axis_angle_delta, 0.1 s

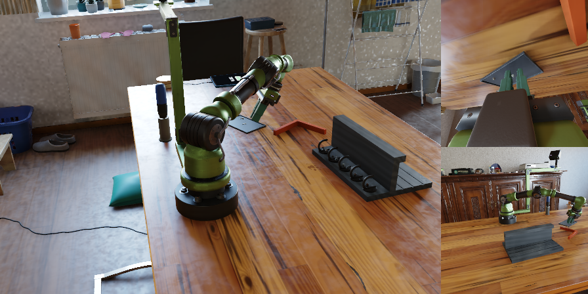R 278 475 793, -47 3 -88, -8 -100 0, 13. Camera -171 -1057 1447, 18 88 -44, 97 -22 -4

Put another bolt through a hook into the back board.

position: 0.0 0.0 0.0; rotation: 0.48 -0.38 -0.79 0.3
